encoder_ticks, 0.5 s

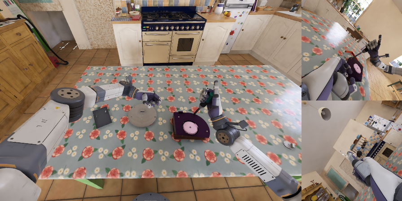R joints -3 48 -19 115 58 25 71, 521 -211 1037, 43 85 29, 81 -51 30, 0, tips 67 94 79, 22 42 72, 5 38 69, -11 35 66, -27 38 68. L joints 76 13 -112 43 1 76 152, 540 -30 905, -84 -50 -21, -53 84 11, 4, tips 17 -33 106, 18 -61 107, 6 -43 74, -10 -40 66, -21 -39 59. Torso joints 679. Base. Camera 130 0 1390, 68 0 -73, 0 -100 0
2015,2600,1828,3354,2703,2329,2851,0,67,94,79,22,42,72,5,38,69,-11,35,66,-27,38,68,2910,2200,769,2539,2063,2909,3783,4,17,-33,106,18,-61,107,6,-43,74,-10,-40,66,-21,-39,59,679,0,0,2048

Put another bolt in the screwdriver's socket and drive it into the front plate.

2004,2605,1832,3359,2704,2332,2851,0,64,96,79,22,42,69,5,39,64,-11,36,62,-27,39,64,2911,2200,769,2540,2063,2908,3783,4,17,-33,106,18,-61,107,6,-43,74,-10,-41,66,-21,-39,59,679,0,0,2048
